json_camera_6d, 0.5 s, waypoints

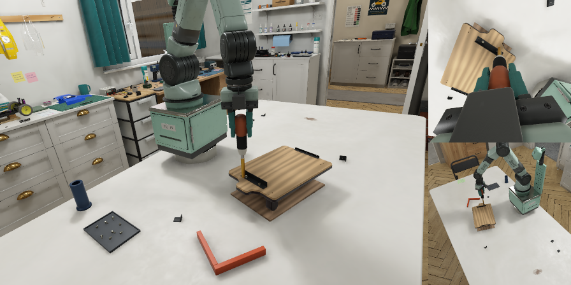R 76 -30 722, 8 91 41, -98 1 18, 34. Camera 517, -8 -91 -41
{"arm": {"position": [0.076, -0.030, 0.722], "rotation": [-0.155, 0.415, -0.897, -0.984, 0.012, 0.176], "gripper": 0.034}}

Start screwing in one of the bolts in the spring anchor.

{"arm": {"position": [0.075, -0.022, 0.726], "rotation": [-0.155, 0.416, -0.896, -0.984, 0.012, 0.176], "gripper": 0.000}}
